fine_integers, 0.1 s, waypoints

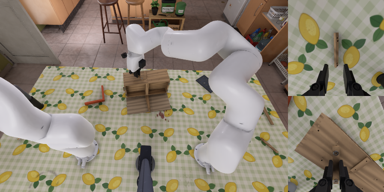R 471 70 202, 0 0 -100, 79 -61 0, 12. L 143 694 75, 0 -1 -100, 79 61 -1, 30. Camera -89 3 796, 55 2 -83, 4 -100 0
47101,6960,20182,28194,13835,10,1162,14298,69353,7471,13810,28159,-167,3049

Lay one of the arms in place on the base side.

47139,6938,20251,28279,13815,19,662,14444,69599,7090,13814,28234,-1,3048
